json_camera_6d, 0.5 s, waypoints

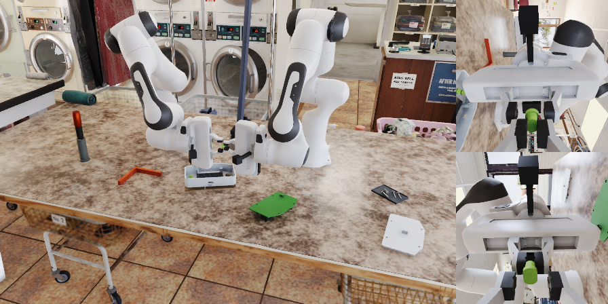R -30 -24 1368, 95 13 -28, 2 89 46, 30. L -3 -21 1358, -95 -13 28, -1 -90 -43, 9. Camera 808, 0 -90 -44
{"right": {"position": [-0.030, -0.024, 1.368], "rotation": [-0.312, 0.438, -0.843, 0.015, 0.889, 0.457], "gripper": 0.030}, "left": {"position": [-0.003, -0.021, 1.358], "rotation": [-0.311, 0.415, -0.855, -0.007, -0.901, -0.435], "gripper": 0.009}}

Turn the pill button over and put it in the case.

{"right": {"position": [-0.030, -0.026, 1.367], "rotation": [-0.312, 0.438, -0.843, 0.015, 0.890, 0.457], "gripper": 0.023}, "left": {"position": [-0.003, -0.021, 1.358], "rotation": [-0.311, 0.415, -0.855, -0.007, -0.901, -0.435], "gripper": 0.006}}
